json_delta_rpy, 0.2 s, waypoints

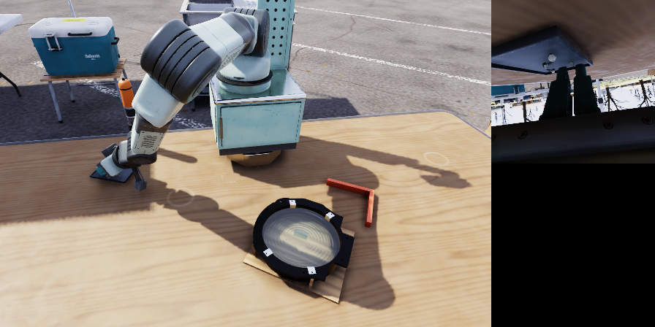R 68 -465 27, -47 -65 -60, 81 -58 0, 10. Camera 814 -186 591, -77 16 -62, 18 98 2

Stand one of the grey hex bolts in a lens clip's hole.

{"arm": {"position": {"x": -1.3, "y": -2.5, "z": -3.0}}}
